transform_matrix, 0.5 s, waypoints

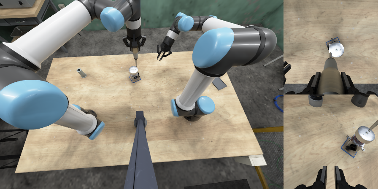R 478 -187 191, -48 46 -74, 49 85 21, 14. L 420 5 348, 1 0 -100, 0 100 0, 37. Camera -103 -4 839, 38 -2 -92, -6 -100 0
right matrix: -0.730 0.486 -0.481 0.478 0.259 0.848 0.463 -0.187 0.632 0.213 -0.745 0.191; gripper: 0.014
left matrix: -1.000 0.001 0.014 0.420 0.001 1.000 -0.001 0.005 -0.014 -0.001 -1.000 0.348; gripper: 0.037

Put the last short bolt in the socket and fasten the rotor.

right matrix: -0.968 0.152 -0.199 0.450 0.127 0.983 0.134 -0.200 0.216 0.104 -0.971 0.191
left matrix: -1.000 0.001 0.013 0.416 0.001 1.000 0.004 0.013 -0.013 0.004 -1.000 0.335; gripper: 0.028
